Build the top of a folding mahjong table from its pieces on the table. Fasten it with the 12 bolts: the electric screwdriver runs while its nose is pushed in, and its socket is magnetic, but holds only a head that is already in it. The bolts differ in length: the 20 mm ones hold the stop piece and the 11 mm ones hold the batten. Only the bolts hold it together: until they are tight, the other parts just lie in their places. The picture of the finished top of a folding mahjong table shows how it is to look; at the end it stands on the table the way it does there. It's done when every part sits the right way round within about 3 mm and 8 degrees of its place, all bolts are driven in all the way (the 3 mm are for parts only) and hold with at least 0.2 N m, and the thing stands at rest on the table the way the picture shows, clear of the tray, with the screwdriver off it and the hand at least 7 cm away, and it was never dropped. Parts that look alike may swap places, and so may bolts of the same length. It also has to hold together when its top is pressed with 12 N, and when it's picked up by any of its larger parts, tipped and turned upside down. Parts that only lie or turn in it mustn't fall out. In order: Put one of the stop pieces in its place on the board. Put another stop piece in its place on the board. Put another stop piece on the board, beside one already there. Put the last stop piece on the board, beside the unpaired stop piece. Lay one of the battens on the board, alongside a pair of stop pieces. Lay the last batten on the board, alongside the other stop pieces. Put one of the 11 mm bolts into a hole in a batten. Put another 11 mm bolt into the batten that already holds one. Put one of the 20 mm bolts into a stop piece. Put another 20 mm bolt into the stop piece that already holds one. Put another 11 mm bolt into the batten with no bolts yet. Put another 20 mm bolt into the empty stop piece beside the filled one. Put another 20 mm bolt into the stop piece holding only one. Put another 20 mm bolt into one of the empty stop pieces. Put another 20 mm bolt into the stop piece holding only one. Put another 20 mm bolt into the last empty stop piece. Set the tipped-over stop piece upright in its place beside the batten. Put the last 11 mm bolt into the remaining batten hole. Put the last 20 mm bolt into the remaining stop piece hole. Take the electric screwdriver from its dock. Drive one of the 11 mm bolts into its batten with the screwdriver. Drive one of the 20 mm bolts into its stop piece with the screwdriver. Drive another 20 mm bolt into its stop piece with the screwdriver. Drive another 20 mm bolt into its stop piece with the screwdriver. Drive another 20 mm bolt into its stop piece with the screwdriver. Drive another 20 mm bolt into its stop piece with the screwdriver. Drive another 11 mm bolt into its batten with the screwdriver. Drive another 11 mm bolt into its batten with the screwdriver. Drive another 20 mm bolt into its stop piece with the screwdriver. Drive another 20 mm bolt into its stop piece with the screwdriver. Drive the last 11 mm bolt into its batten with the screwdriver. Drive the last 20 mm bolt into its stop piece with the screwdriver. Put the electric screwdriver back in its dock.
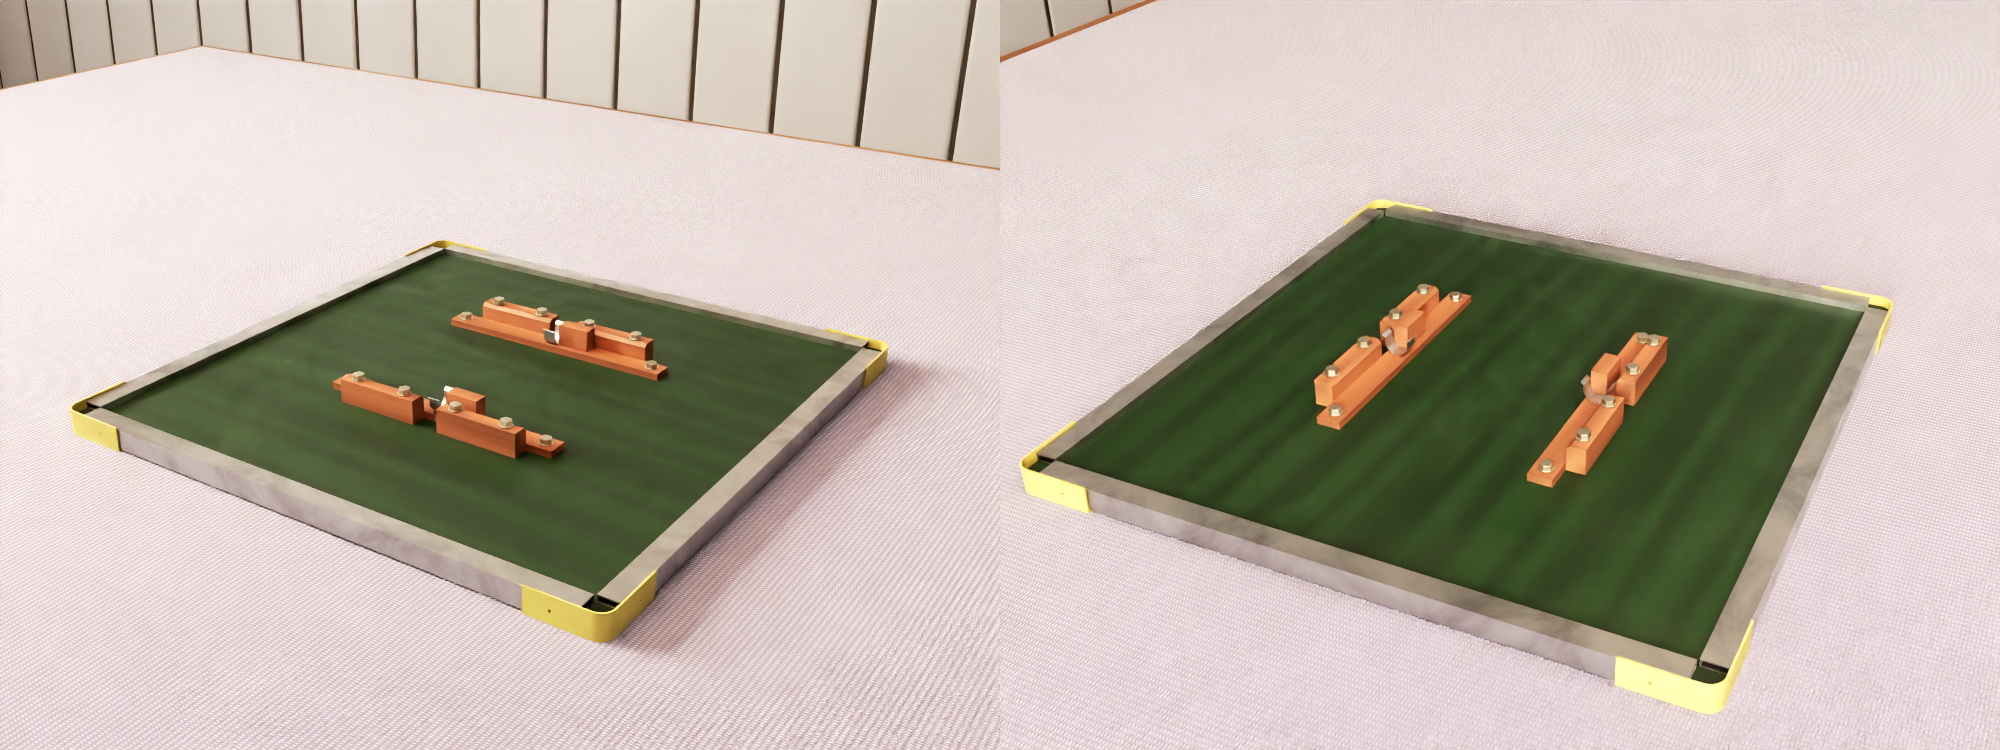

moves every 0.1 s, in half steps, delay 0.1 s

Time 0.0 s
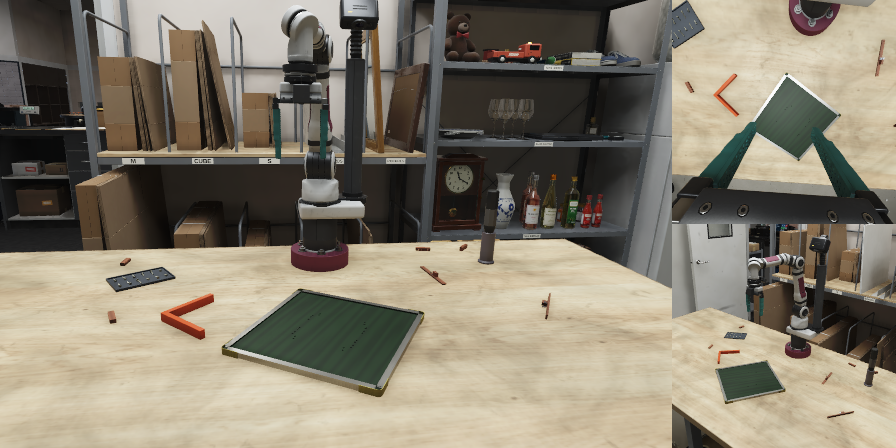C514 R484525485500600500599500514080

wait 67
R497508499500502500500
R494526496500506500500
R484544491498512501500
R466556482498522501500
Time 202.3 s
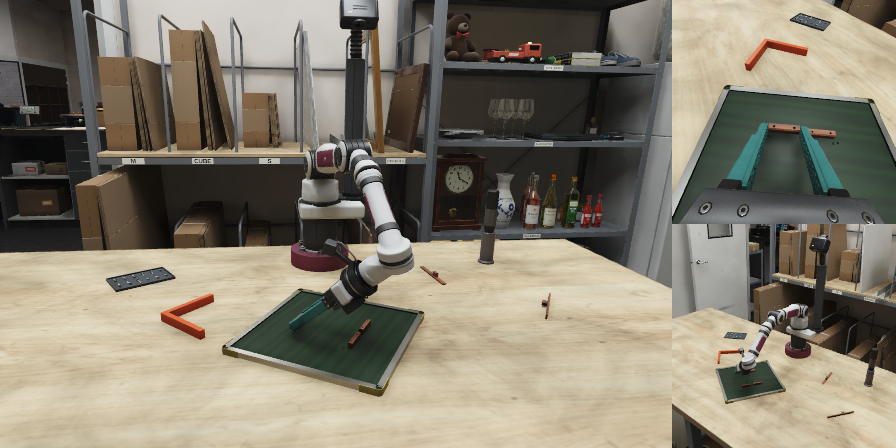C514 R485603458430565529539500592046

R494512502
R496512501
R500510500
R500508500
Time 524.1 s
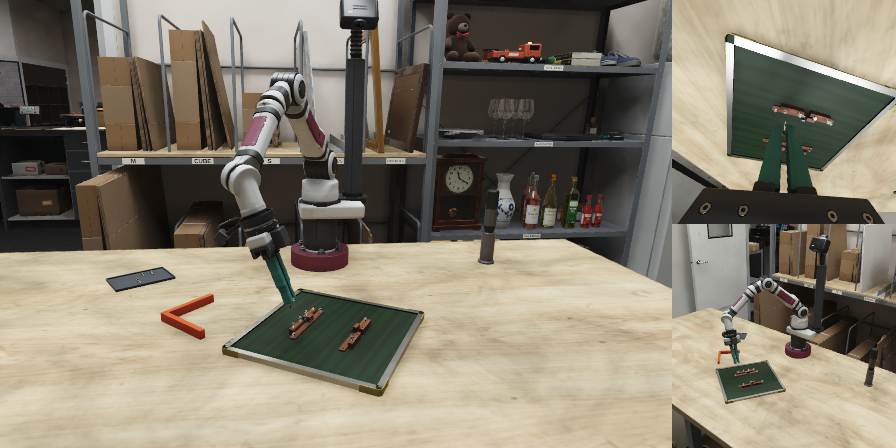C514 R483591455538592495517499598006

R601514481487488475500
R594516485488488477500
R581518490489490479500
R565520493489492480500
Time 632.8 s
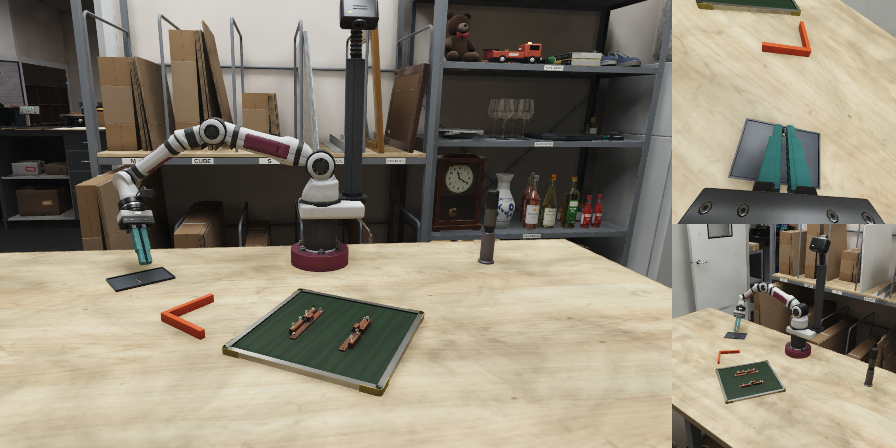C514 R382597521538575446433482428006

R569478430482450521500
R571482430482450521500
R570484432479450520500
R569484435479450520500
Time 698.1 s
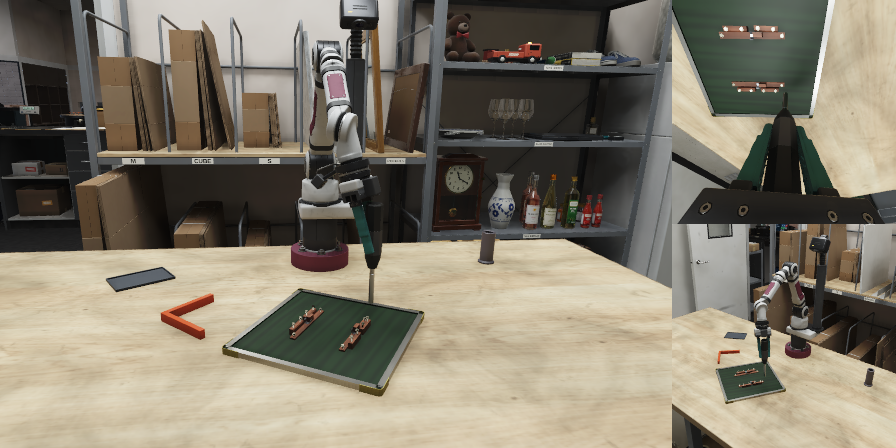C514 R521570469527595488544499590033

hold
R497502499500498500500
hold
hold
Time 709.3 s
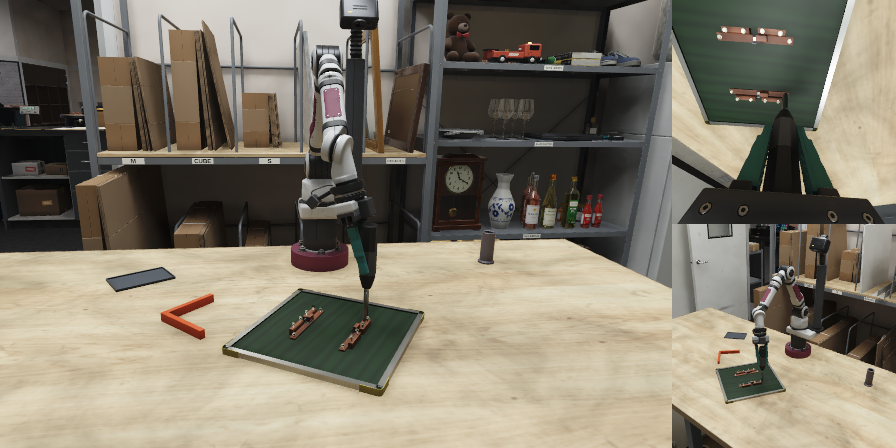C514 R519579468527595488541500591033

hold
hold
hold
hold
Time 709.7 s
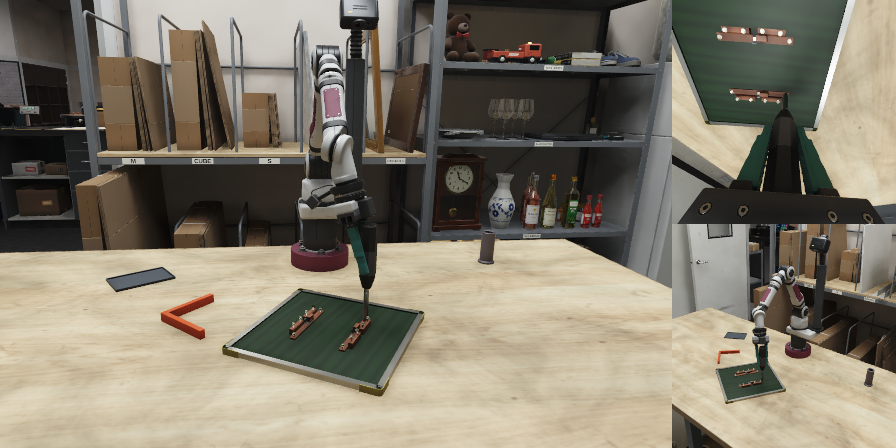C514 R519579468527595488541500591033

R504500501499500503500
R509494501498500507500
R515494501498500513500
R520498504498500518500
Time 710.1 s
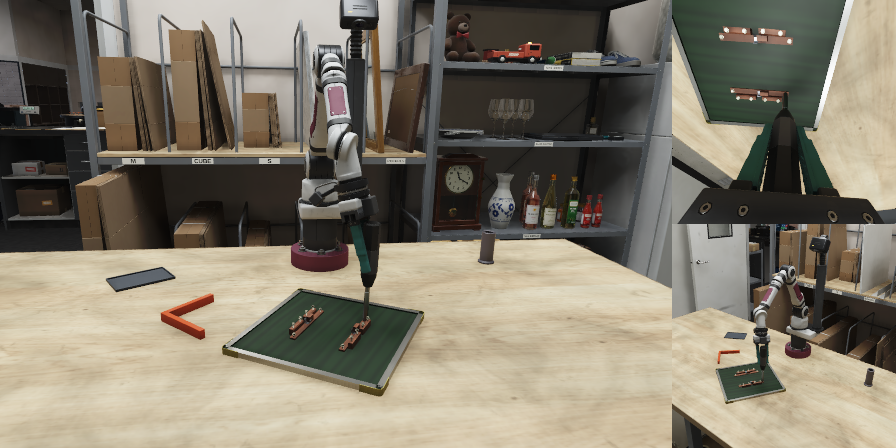C514 R520579469523596487541502591033

R527500504497500522500
R529500505495500523500
R530502502496500520500
R527502504496498518500
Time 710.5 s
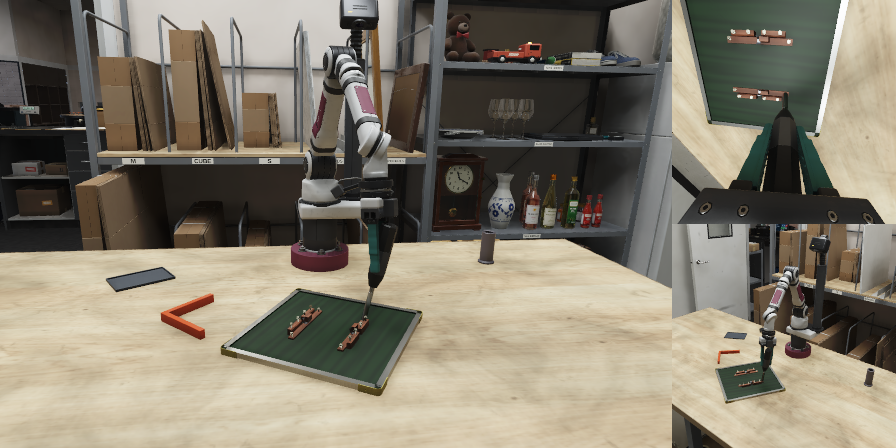C514 R525579469504599485540512591032

R522502503497498516500
R520502504496500514500
R520502502498500513500
R518504502497500516500
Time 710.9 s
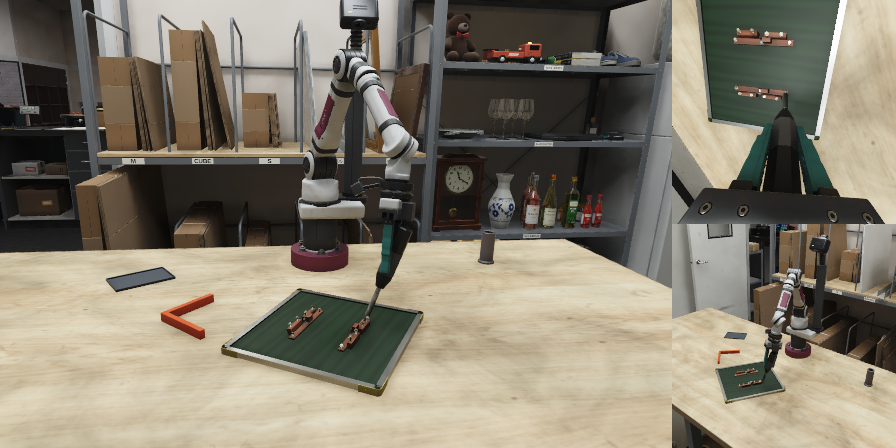C514 R530580470492598482538519591032

R511502502498500513500
R504496501
R500484500
R500470500499500498500
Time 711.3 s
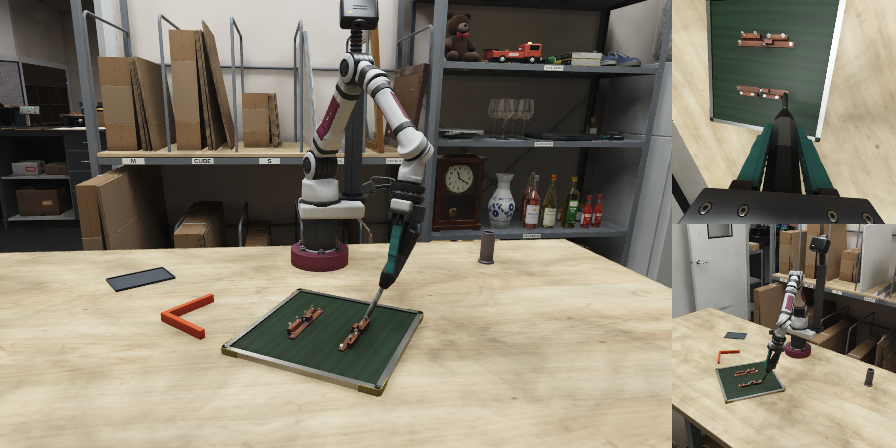C514 R532580470484597482536523590033

R490458491501500489500
R478454478503500478500
R466460467507500470500
R462470462506500466500
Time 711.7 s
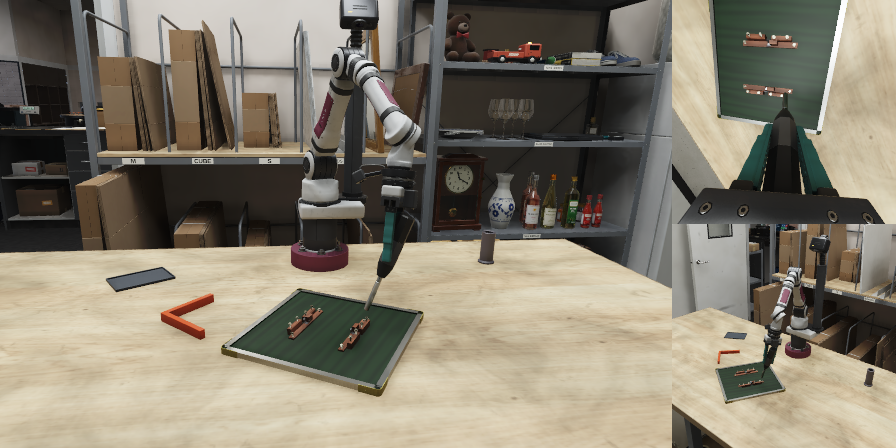C514 R529573467495598483538517591032

R461480458503500465500
R461488460504500467500
R467494465503500472500
R475498475501500478500
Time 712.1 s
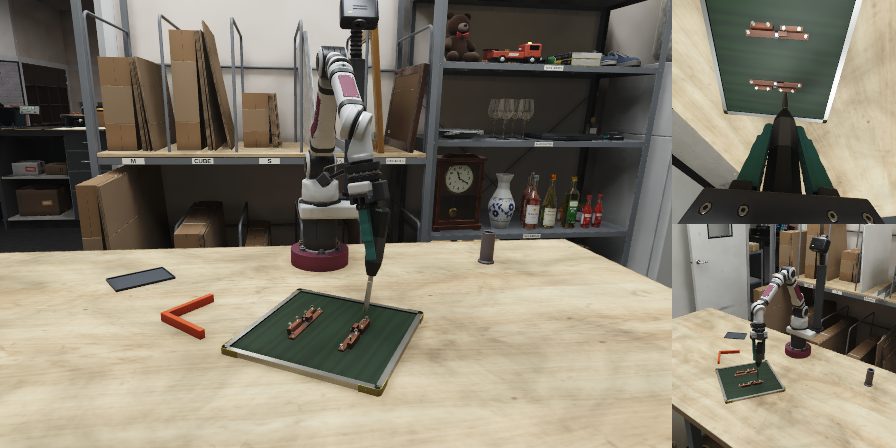C514 R521569459520597487541504591032

R484498484500500487500
hold
hold
hold
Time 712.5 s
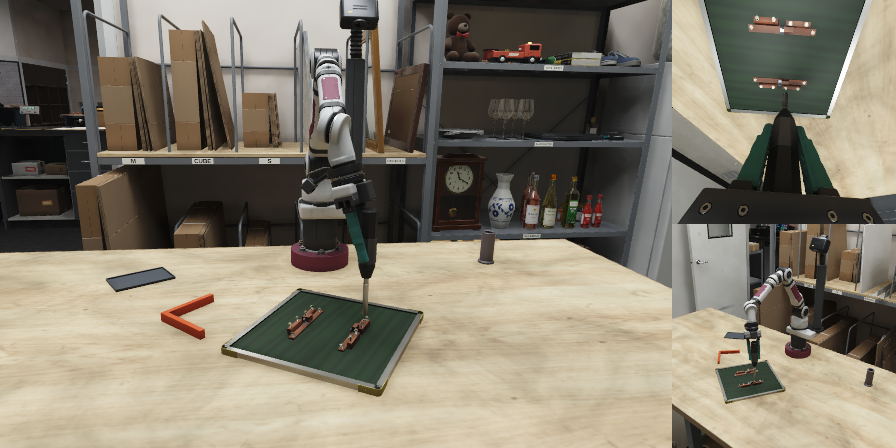C514 R518569457527595487541500591033

hold
hold
hold
hold
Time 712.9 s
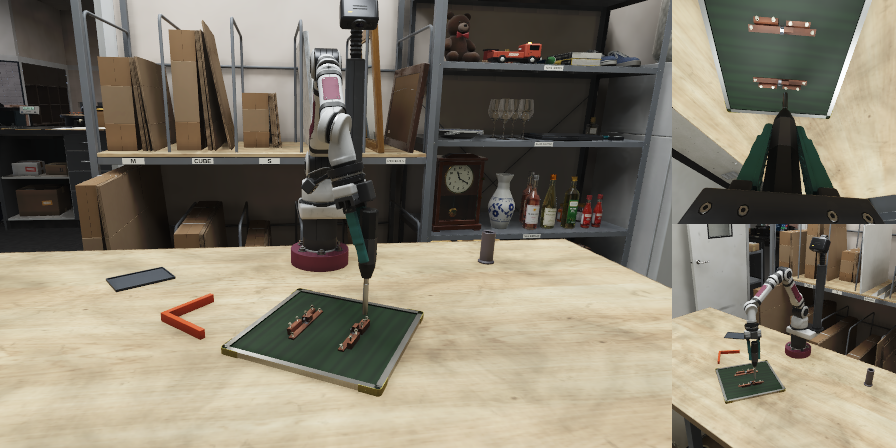C514 R518569457527595487541500591033

hold
hold
hold
hold
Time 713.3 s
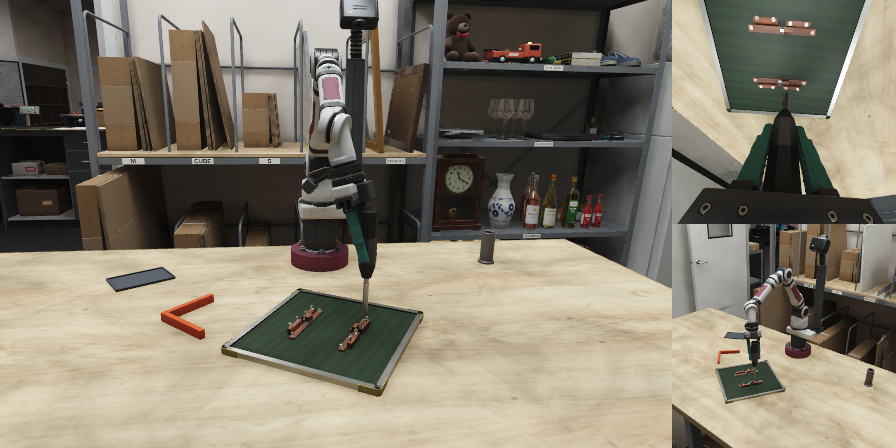C514 R518569457527595487541500591033

hold
hold
hold
hold
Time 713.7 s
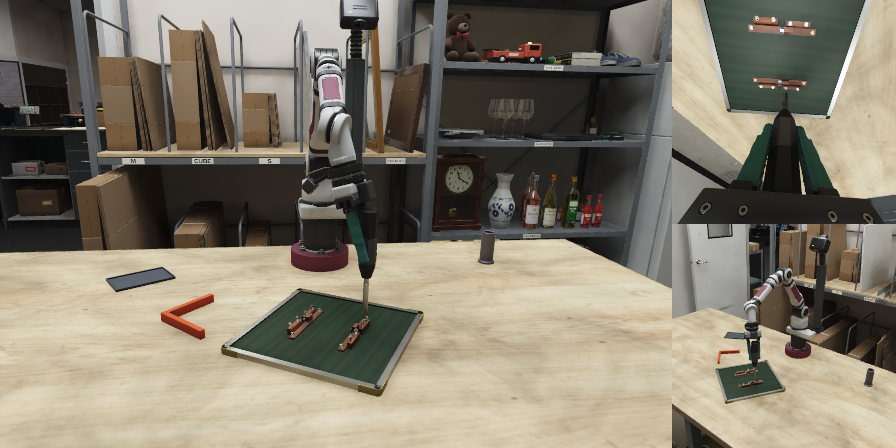C514 R518569457527595487541500591033

hold
hold
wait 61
R498498501
R484498501
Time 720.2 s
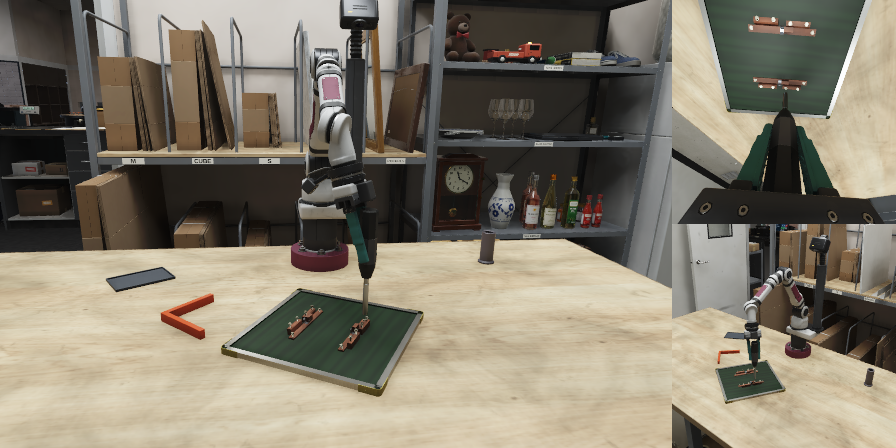C514 R518569457527595487541500591033

R465496503
R444496504
R430496507
R416498507
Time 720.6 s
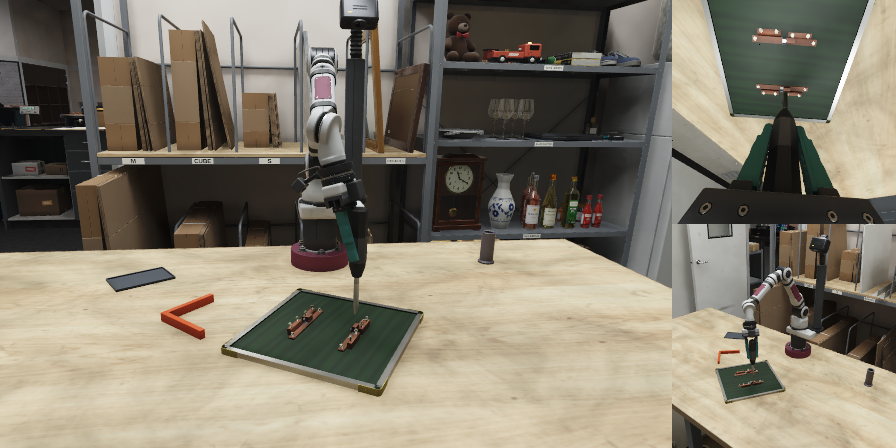C514 R512569457528595487541501591033

R408498508
R408498508
R416498507
R428500505
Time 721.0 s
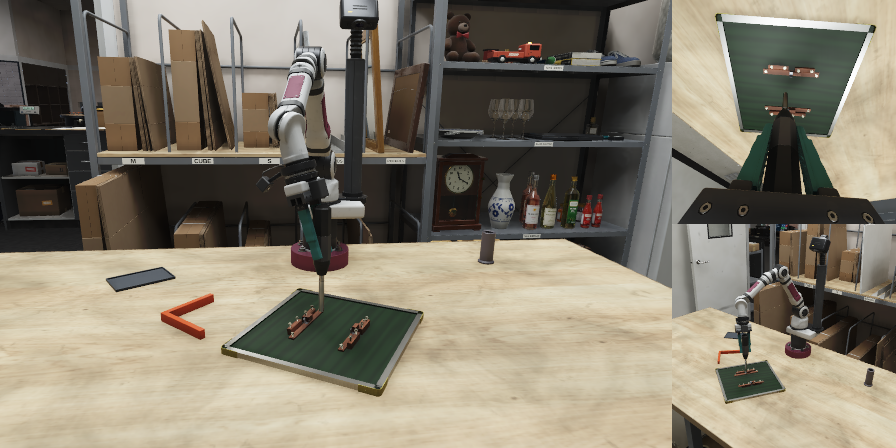C514 R494569459528595487541500591033

R438500504503502501500
R454504503
R467510503500500500500
R484508501
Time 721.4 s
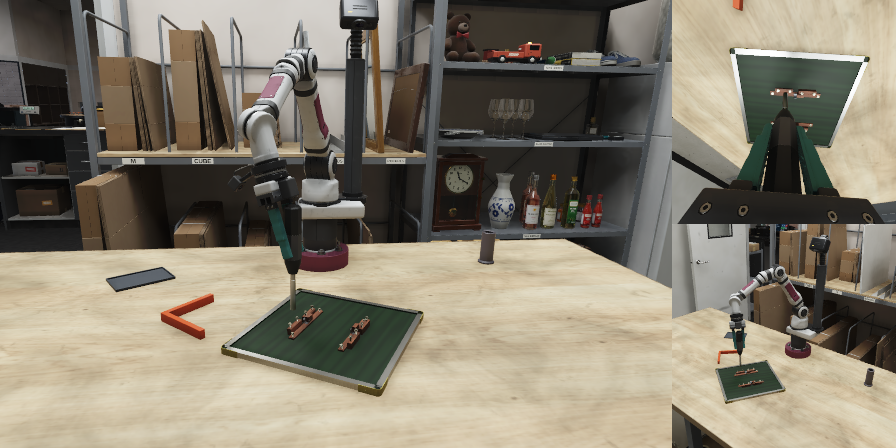C514 R481569460528595488542499591033

hold
hold
hold
hold
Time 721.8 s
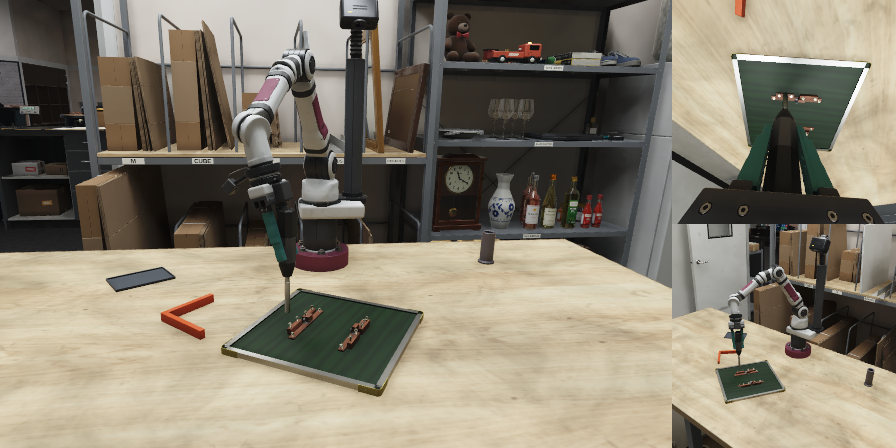C514 R479570460528595488541500591033

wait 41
R500506500
R501512502
R501518502501500502500
R501520502
R500520500
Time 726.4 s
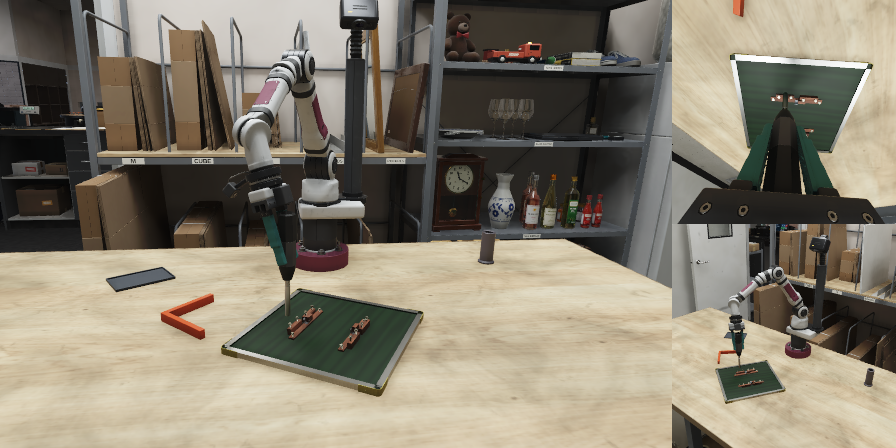C514 R479573460527595488541500591033

R500516500
R502510499
R504506499
R504502499
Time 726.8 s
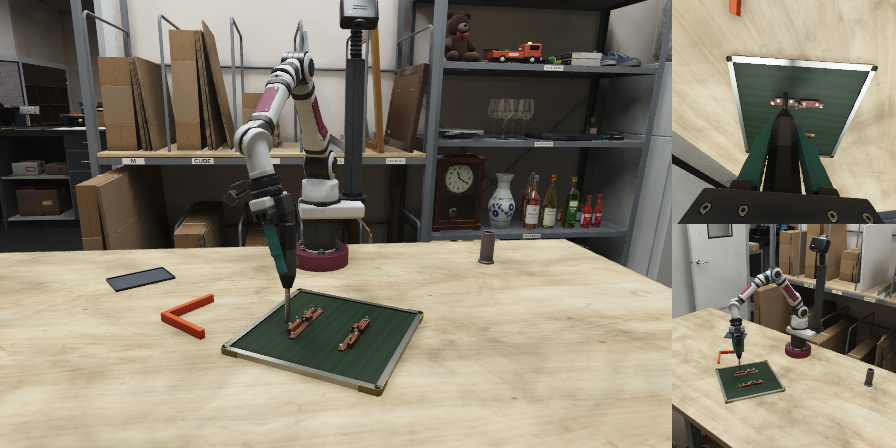C514 R479577460527596488541500591033

R504500499
hold
R502498499
R501498497
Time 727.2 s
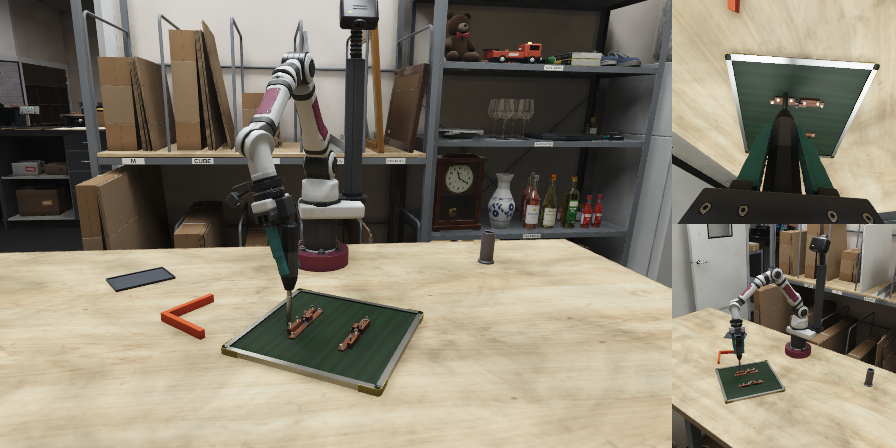C514 R480577460527596488541500591033

hold
R502498499
hold
hold
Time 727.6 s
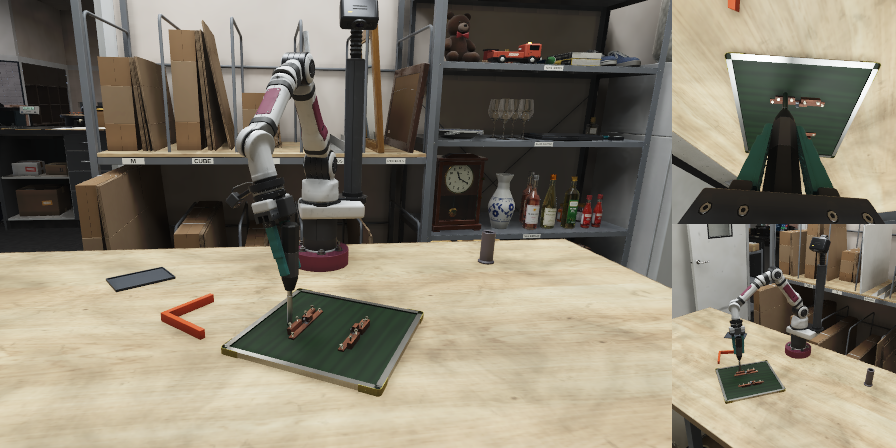C514 R481577460527596488541500591033

hold
hold
hold
hold
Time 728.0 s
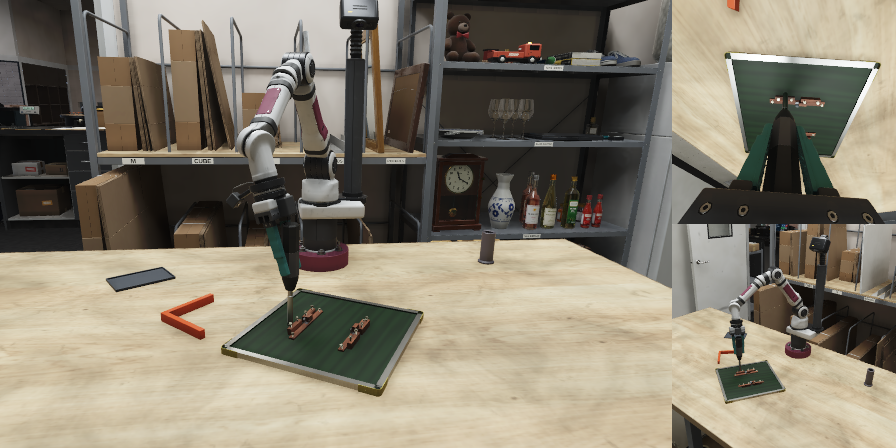C514 R481577460527596488541500591033

hold
hold
hold
hold
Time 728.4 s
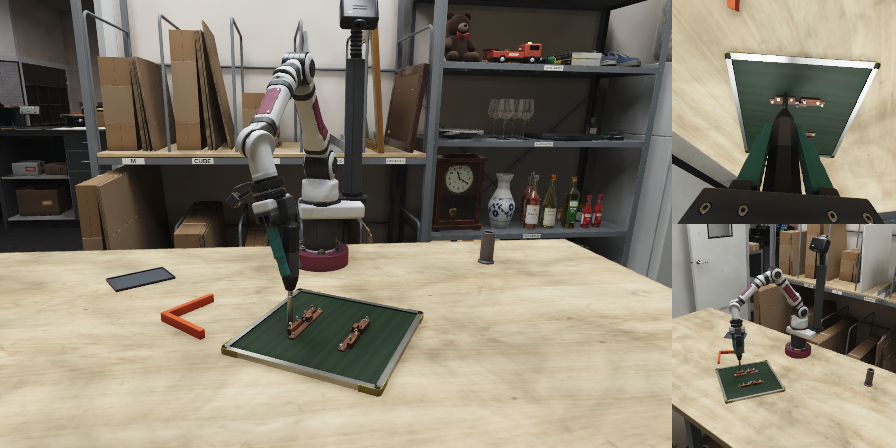C514 R481577460527596488541500591033

hold
hold
hold
hold
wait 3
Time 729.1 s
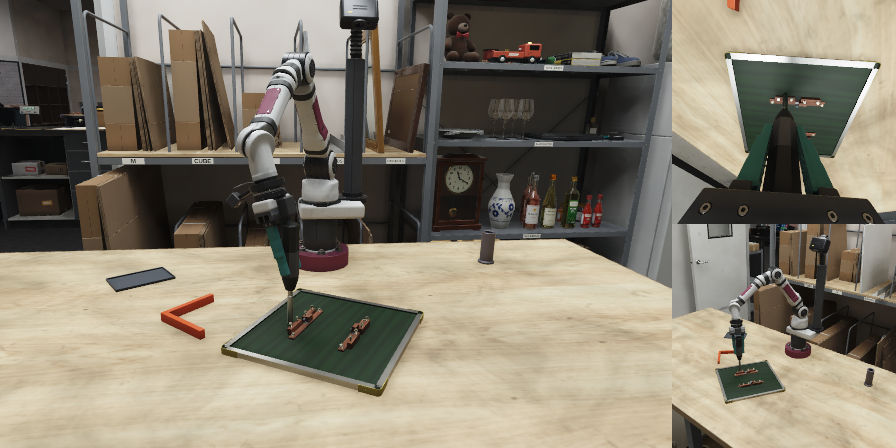C514 R481577460527596488541500591033

hold
hold
hold
hold
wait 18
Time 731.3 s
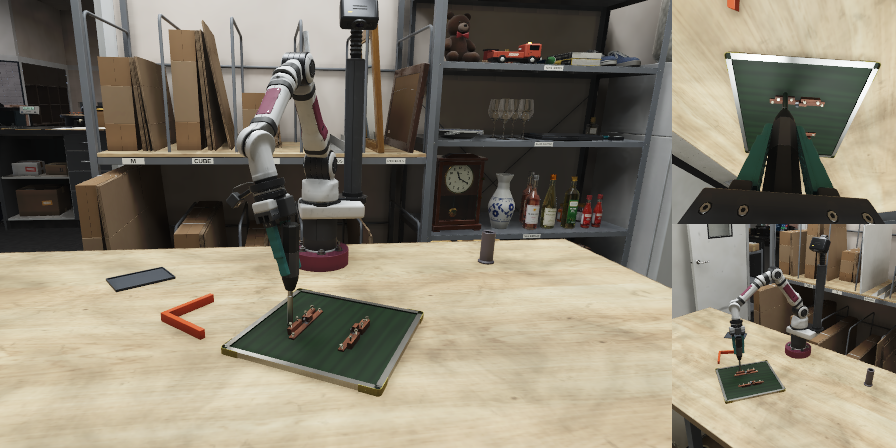C514 R481577460527596488541500591033

hold
hold
hold
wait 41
R502498499
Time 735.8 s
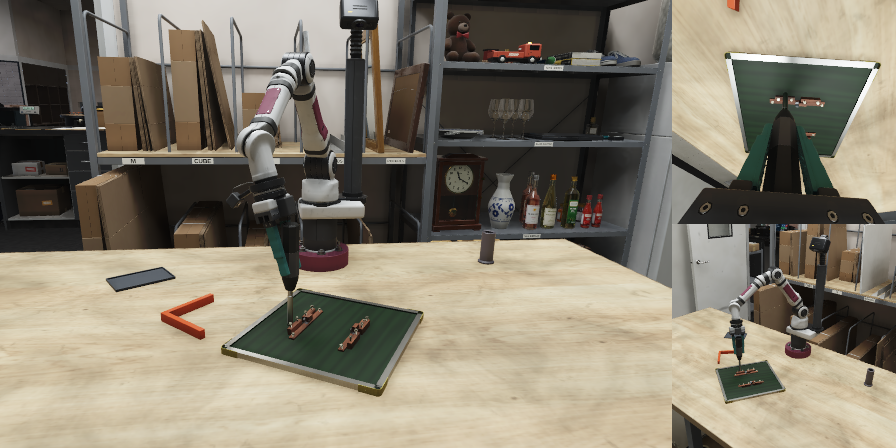C514 R481577460527596488541500591033

hold
hold
hold
hold
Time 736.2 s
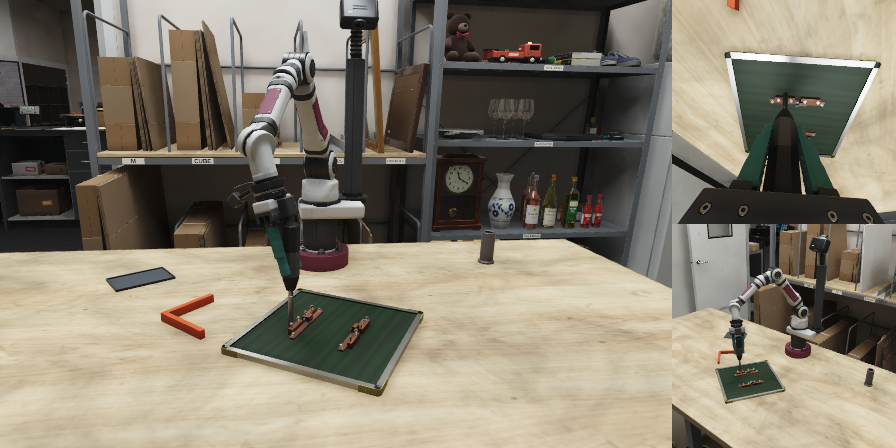C514 R481577460527596488541500591033

hold
hold
hold
hold
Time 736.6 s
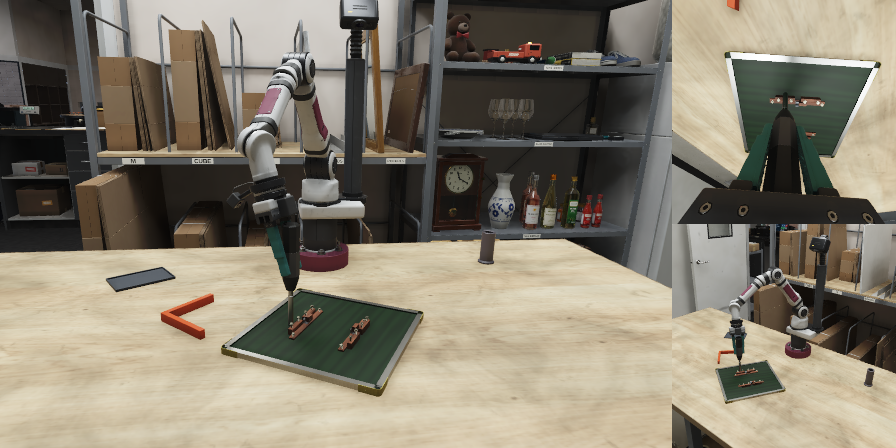C514 R481577460527596488541500591033

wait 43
R500496500
R498496501
R496494501
R496490501
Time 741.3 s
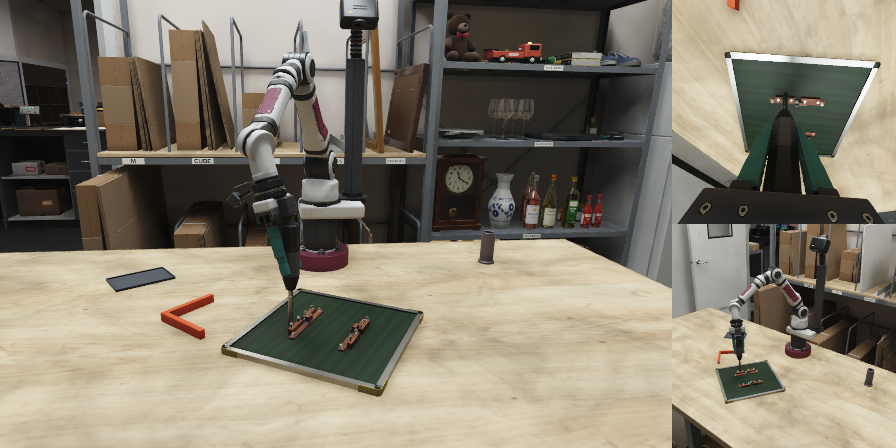C514 R481577460527596488541500591033

R496484501
R498478501
R500474500499500498500
R502474499
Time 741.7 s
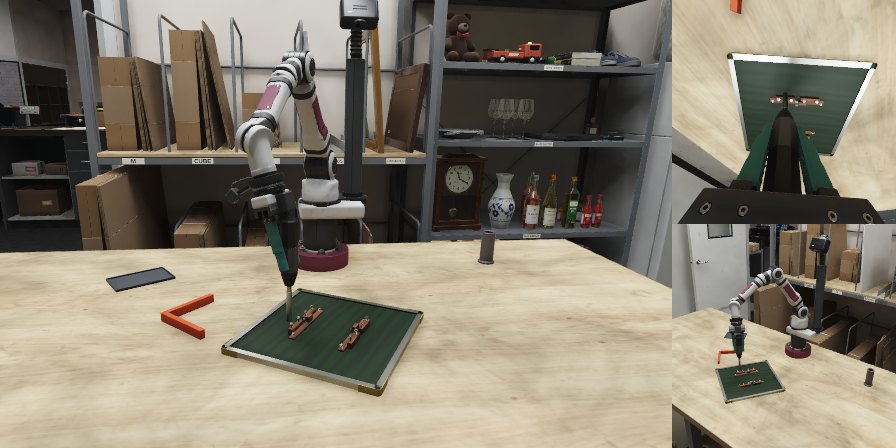C514 R480575460527596488541500591033

R504476501
R514480504
R524484509
R525490511
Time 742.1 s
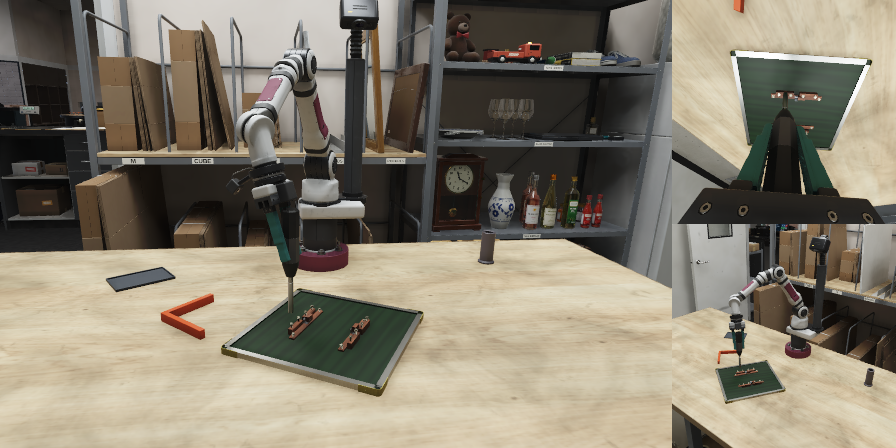C514 R482570460527595487541500591033

R520494508
hold
hold
hold
